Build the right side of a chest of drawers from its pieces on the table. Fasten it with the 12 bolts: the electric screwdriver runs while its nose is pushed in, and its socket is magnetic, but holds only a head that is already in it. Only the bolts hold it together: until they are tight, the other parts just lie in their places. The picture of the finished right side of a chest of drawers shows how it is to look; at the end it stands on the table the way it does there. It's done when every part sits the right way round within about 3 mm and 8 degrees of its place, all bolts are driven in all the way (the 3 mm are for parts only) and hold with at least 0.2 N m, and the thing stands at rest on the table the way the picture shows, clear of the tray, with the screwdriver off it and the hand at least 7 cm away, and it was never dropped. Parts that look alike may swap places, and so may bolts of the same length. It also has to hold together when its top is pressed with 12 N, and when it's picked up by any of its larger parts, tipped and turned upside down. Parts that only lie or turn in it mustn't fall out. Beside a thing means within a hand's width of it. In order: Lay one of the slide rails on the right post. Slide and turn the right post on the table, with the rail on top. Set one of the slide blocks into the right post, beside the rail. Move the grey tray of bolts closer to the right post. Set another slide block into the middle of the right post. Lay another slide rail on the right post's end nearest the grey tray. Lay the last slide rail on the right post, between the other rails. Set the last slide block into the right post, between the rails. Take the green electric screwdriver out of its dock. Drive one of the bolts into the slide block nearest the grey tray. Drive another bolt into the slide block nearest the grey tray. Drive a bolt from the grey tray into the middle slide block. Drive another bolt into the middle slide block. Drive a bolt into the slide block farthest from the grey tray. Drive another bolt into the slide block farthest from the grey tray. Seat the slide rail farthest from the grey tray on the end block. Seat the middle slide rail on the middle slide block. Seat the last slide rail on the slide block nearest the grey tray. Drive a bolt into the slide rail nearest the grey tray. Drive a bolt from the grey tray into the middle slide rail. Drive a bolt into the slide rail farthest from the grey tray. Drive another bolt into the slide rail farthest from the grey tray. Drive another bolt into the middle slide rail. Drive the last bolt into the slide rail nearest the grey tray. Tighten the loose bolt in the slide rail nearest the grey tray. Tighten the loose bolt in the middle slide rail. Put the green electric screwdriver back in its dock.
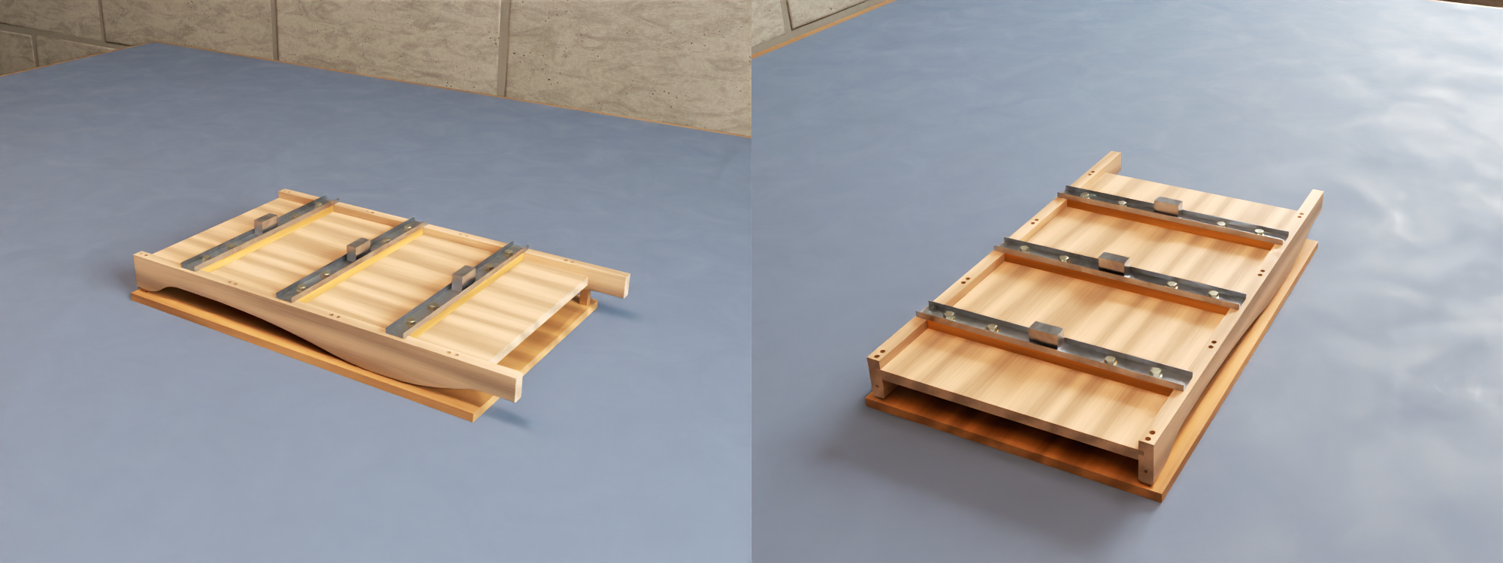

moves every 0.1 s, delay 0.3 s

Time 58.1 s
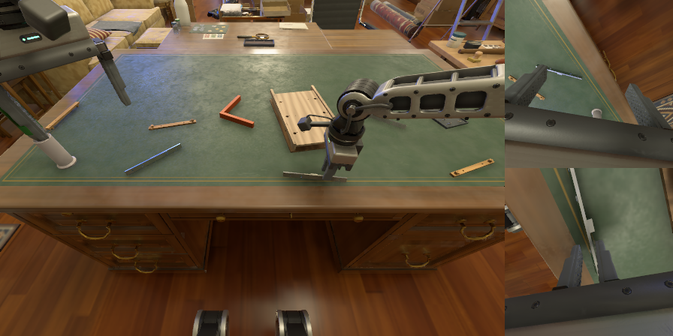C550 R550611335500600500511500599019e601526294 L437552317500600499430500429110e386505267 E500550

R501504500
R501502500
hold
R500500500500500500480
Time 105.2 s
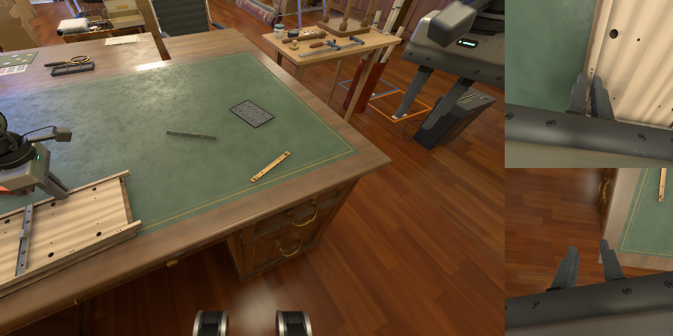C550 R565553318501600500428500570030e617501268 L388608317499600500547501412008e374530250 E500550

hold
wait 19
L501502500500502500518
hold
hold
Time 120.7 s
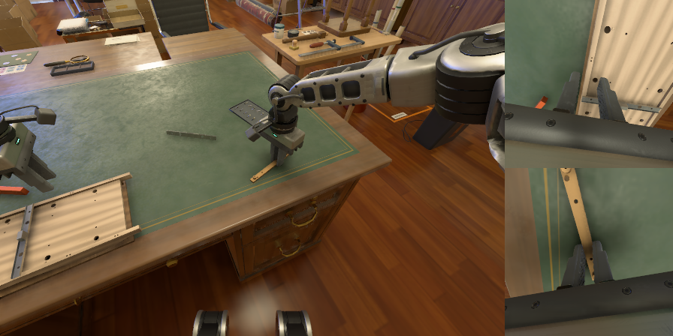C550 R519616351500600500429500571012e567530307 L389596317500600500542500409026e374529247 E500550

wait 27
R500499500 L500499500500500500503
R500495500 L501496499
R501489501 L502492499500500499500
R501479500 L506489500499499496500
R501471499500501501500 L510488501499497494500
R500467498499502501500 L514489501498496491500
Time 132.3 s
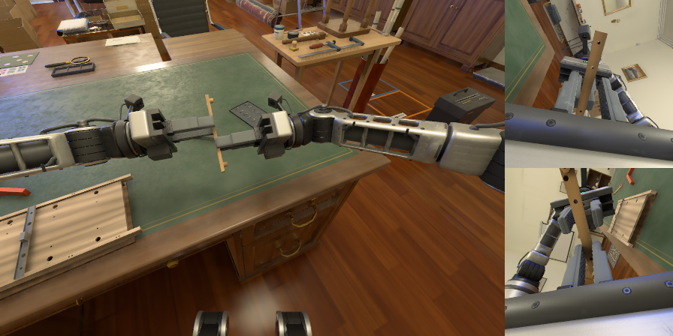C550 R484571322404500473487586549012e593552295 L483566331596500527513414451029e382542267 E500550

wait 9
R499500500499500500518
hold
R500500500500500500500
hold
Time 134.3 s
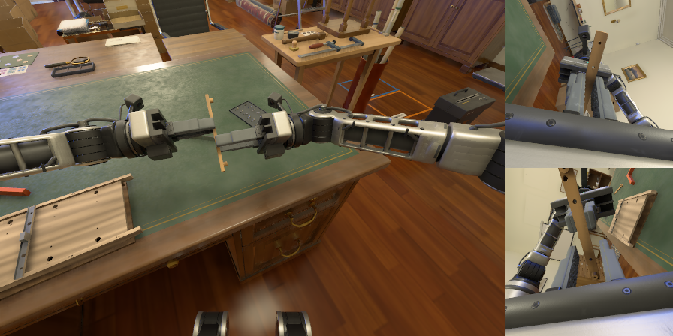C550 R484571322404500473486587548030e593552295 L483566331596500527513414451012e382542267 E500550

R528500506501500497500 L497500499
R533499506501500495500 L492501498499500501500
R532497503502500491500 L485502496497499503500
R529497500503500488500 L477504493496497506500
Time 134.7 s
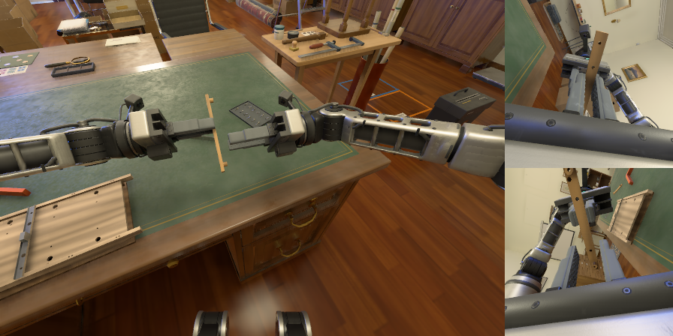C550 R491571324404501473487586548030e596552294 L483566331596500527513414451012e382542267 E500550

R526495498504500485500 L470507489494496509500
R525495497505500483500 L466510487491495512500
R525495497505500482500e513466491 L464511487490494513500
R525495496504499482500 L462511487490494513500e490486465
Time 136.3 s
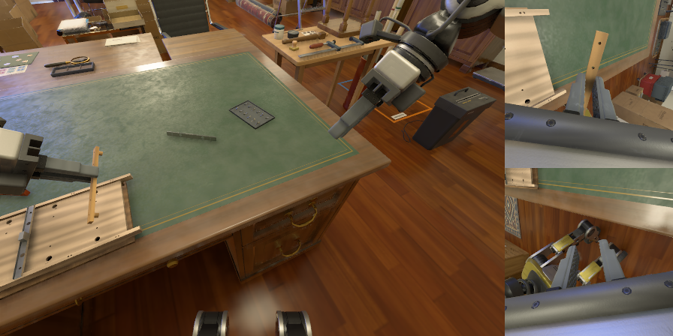C550 R539563321448584486557547568030e616512276 L424581310561572534575434507012e373533223 E500550

R528493496504499482500 L459509485490494514500
R528491498505500482500 L460509484490494514500
R526491498504500484500 L460508483489494514500
R522493497503500486500 L461506484489494514500e500500498
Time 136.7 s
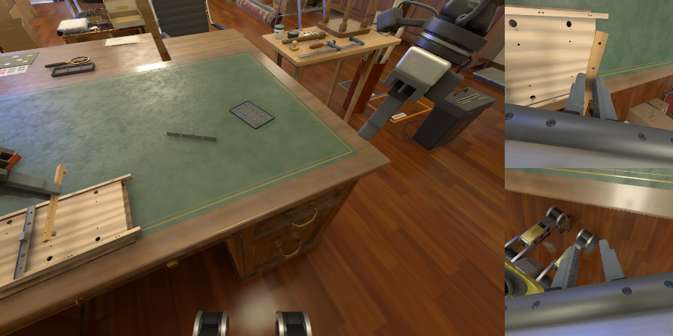C550 R552561319472596492566525571030e617506272 L406586303542587526585453523012e374534217 E500550

R517495498503500489500e498491496 L461507484490494514500
R511496499502500492500 L461508485490494514500
R506497500501500495500 L465511487491495512500e499499503
L470516490493496510500
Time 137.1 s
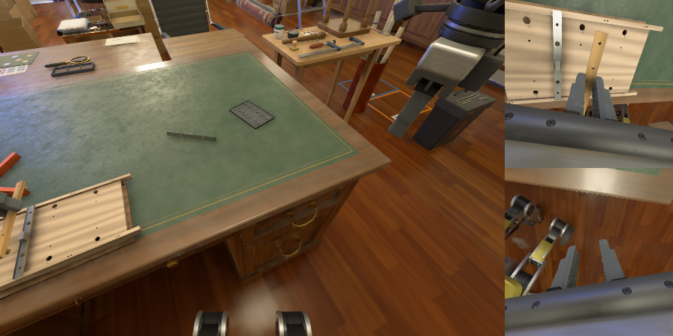C550 R562557318494600499570505571030e617502269 L389589295521597514590475537012e374533216 E500550

L478518492495497508500
L488519495497498505500
L495516498498499503500
R500501500 L498512499
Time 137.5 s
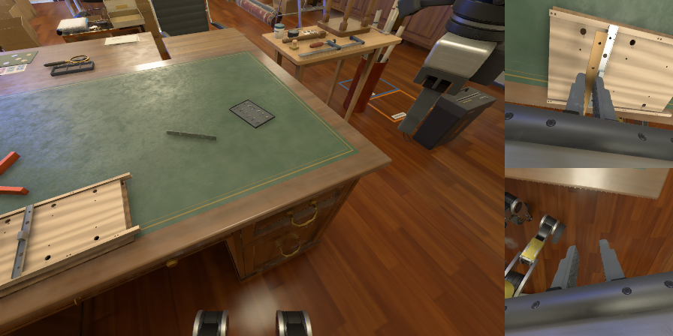C551 R565555318500600500570499571030e617500268 L375594290504600503589495545012e374532216 E500550

L500507500
L500503500
hold
hold
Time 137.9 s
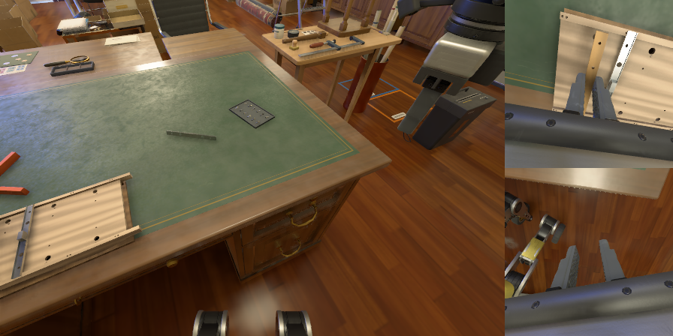C550 R565555318500600500570499571030e617500268 L372600288500600500589500546012e374531218 E500550

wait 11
L500501500
L499504500
L499507499
L499510499500500499500
L500511499
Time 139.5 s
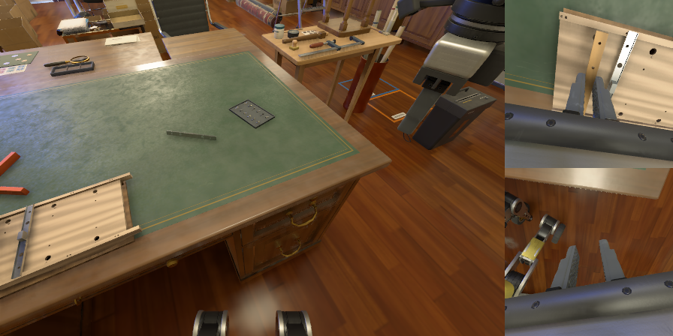C550 R565555318500600500570500571030e617500268 L372601289500600500589500546012e374531218 E500550

L500509499
L500506499
L500504500
L500503500
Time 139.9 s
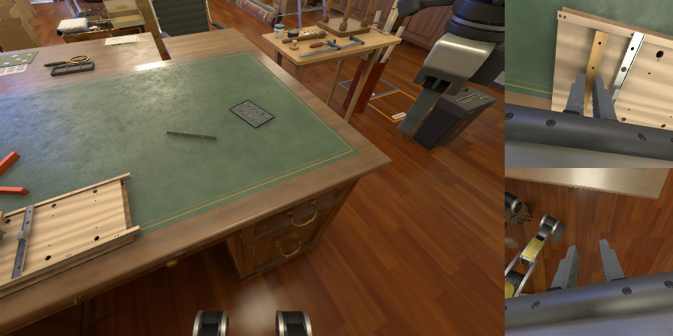C550 R565555318500600500570499571030e617500268 L372605288501600500589499546012e374531219 E500550

L500502501
L500502501500499500500
L500501500
L500500499
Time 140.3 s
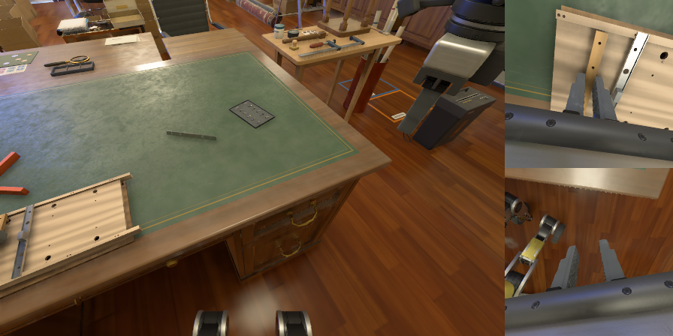C550 R565555318500600500570500571030e617500268 L372607288501600500589499546012e373531219 E500550

L500500499500501500500
hold
L501500501
L501500502
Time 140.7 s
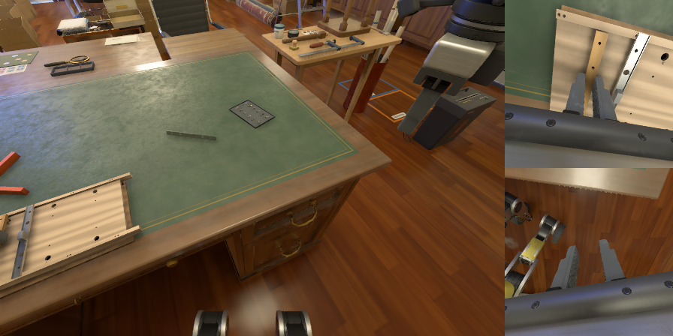C550 R565555318500600500570499571030e617500268 L372607288501600500589499546012e373531219 E500550

L500501502500499500500
hold
L499501500500501500500
L499501499
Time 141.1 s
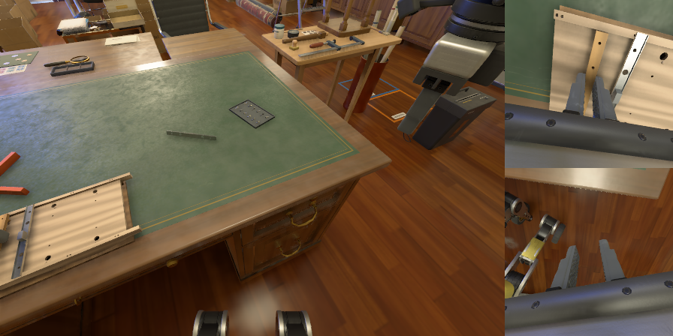C550 R565555318500600500570500571030e617500268 L372607288501600500589499546012e373531220 E500550

L500501498500500500500
L501501498
L501501500500499500500
L501501501
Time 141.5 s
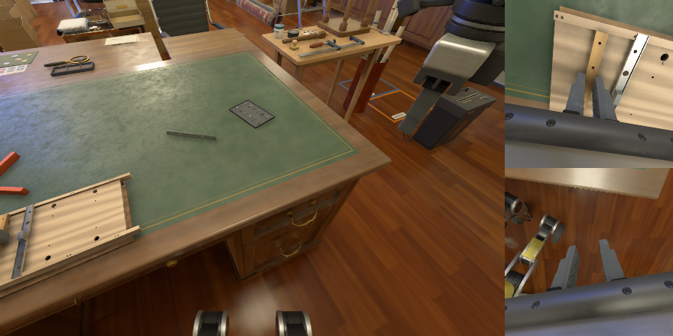C550 R565555318500600500570500571030e617500268 L372608288501600500589499546012e373531220 E500550

L501501502500501500500
L500501502
L498501501
L498501499
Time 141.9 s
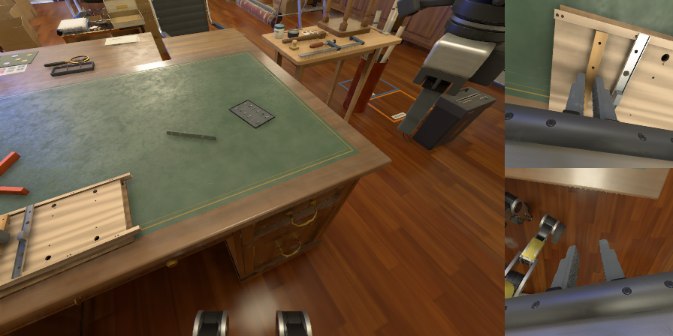C550 R565555318500600500570499571030e617500268 L372608288501600499588499547012e373531220 E500550

R500500500 L499502498500499500500
L500502498
L502501498
L502502499500501500500
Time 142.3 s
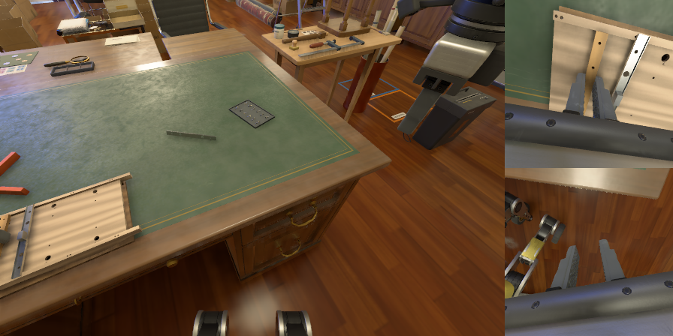C550 R565555318500600500570500571030e617500268 L372608288501600500589499546012e373531220 E500550

L501502500
L500502500500500500500
hold
hold
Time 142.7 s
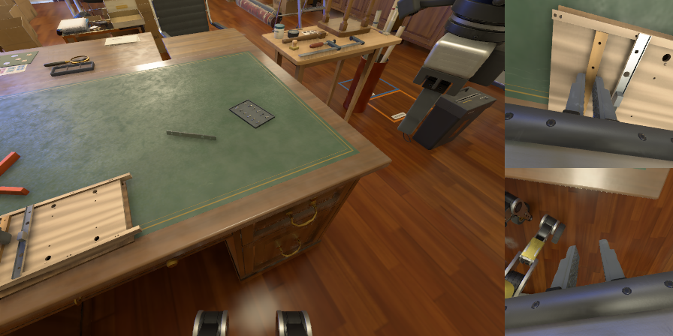C550 R565555318500600500570500571030e617500268 L372609288501600500589499546012e373531220 E500550

hold
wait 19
L500500500500500500515
L500500500500500500513
hold
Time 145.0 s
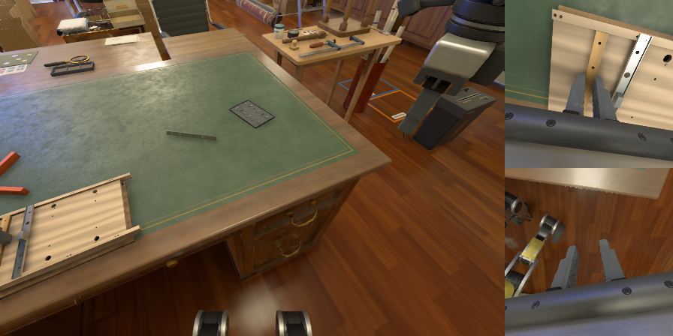C550 R565555318500600500570499571030e617500268 L372609288501600500588499547012e373531220 E500550

hold
hold
hold
L500499500
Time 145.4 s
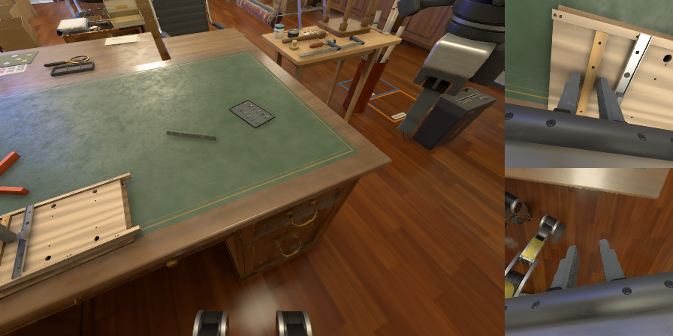C550 R565555318500600500570500571030e617500268 L372609288501600500588499547025e373531220 E500550

L500496500
L500490500
L500481500
L501473500500501500500
L505467500500503500500
L510466502500506500500e501503497
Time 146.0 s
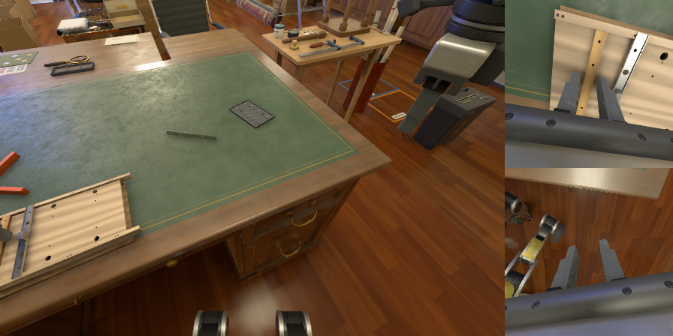C550 R565555318500600500570500571030e617500268 L372606288501600500588499547025e373531219 E500550

L517469506499510500500
L523473511499514500500
L530479514500516500500
L534482515500517500500
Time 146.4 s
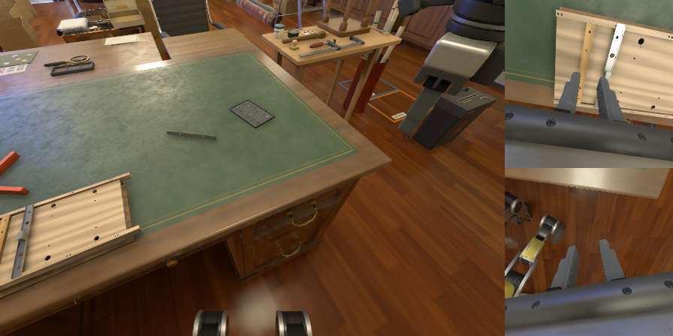C550 R565555318500600500570500571030e617500268 L375592289501600500591499541025e374530217 E500550

L534483516500518499500
L533482516500519499500
L533481515500519500500
L534480514500518500500
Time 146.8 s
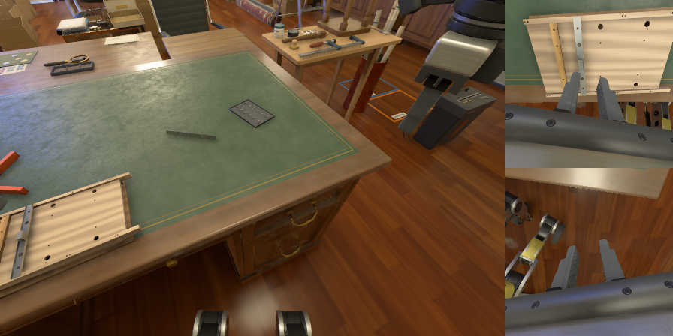C550 R565555318500600500570499571030e617500268 L389582295501600500599499517025e373530223 E500550

L533481515500518500500
L533483515500518500500e504493532
L533483515500518500500
L533482515500518499500
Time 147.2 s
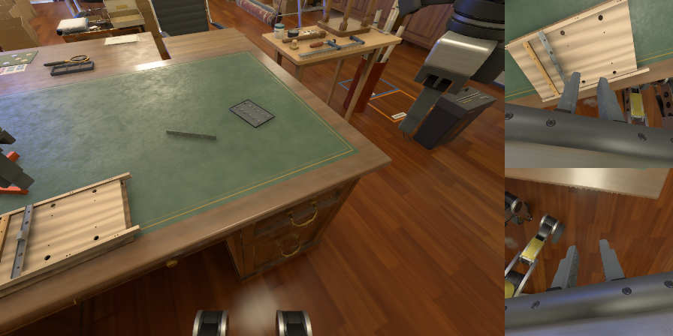C550 R565555318500600500570499571030e617500268 L403574302501600500599499489025e372530235 E500550

L534483514500518499500e510492534
L536483513500518500500
L536483513500518500500
L534484513500517500500
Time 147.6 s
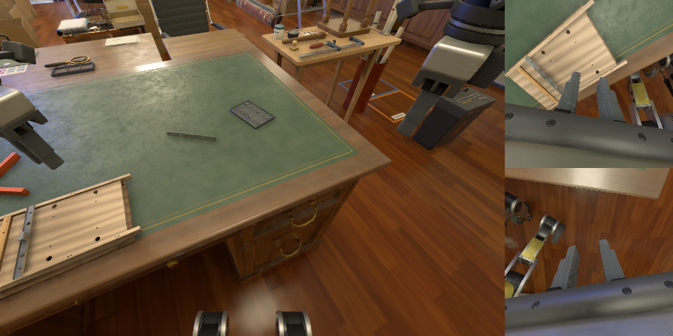C550 R565556318500600500570500571030e617500268 L417567308501600500592499462025e374528250 E500550

L528485512500515500500e515489526
L521486509500513499500
L514490506500509499500
L508494504501505500500
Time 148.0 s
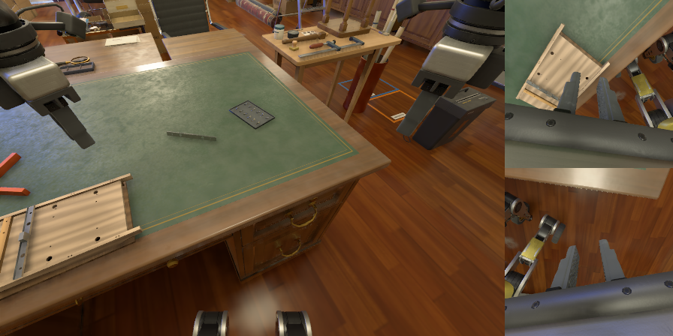C550 R565556318500600500570499571030e617500268 L433560314500600499579499439025e380524266 E500550

L503498502
hold
hold
hold
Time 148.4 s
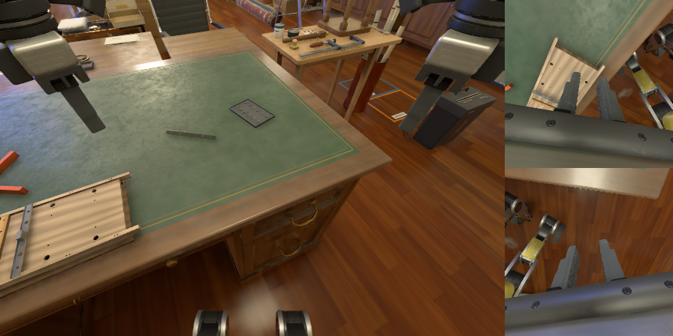C550 R565555318500600500570499571030e617500268 L438555317500600500572500430025e385520272 E500550

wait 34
B500500503
R498500501500499500500 L498500498 B500500508
R495500503500498500500 L495500497500499500500 B500500513
R492500505500498500500 L493500496500498500500 B500500519
R492500505500498500500 L492500495500497500500 B500500524
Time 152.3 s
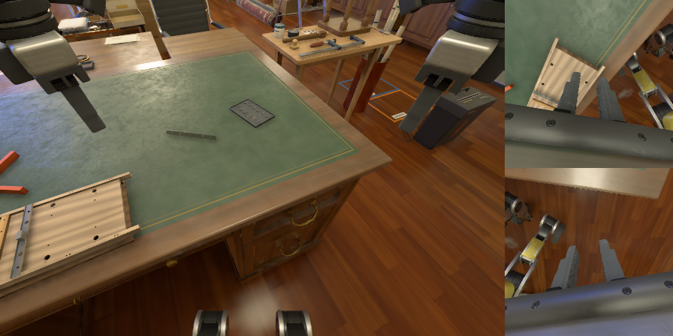C550 R565555318500600500570500571030e616500268 L438555317501600500572500430025e385520272 E500550

R491500505500498500500 L491500494 B500500530
R491500505500498500500 L491500494500498500500 B500500535
R491500505500497500500 L492500494500497500500 B500500540
R492500505500497500500 L493500494499497500500 B500500544
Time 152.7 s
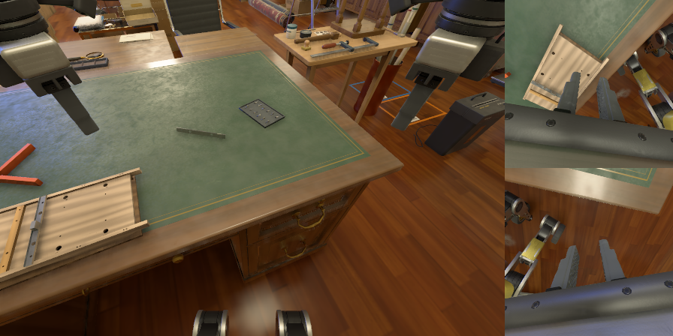C550 R561555320500600500568500574030e613498273 L435555315500600500574500432025e382520267 E500550

R493500505500498500500 L493500494499498500500 B500500549
R492500504500498500500 L493500495500498500500 B500500554
R492500504500498500500 L493500495500498500500 B500500558
R493500504500498500500 L493500495500498500500 B500500562
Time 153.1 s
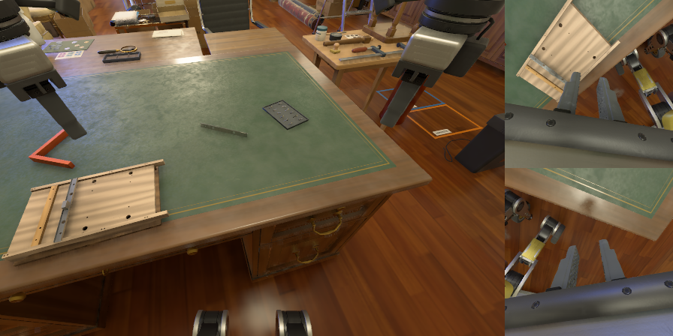C550 R558555322500600500565500576030e611498274 L432555312500600500576499435025e381521266 E500550

R494500504500498500500 L494500495500498500500 B500500566
R493500503501498500500 L494500495500498500500 B500500569
R493499502501498500500 L495500496 B500500572
R495499502 L495500496500499500500 B500500575
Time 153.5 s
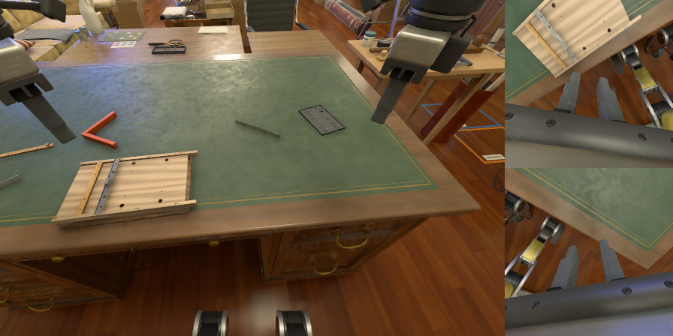C550 R555555324500600500563500578030e609497276 L429555310501600500578499437025e379522262 E500550

R495500503500499500500 L496500496500498500500 B500500578
R495500503 L496500496 B500500580
R496500502500499500500 L496500497500499500500 B500500582
R497500501 L497500498500499500500 B500500583
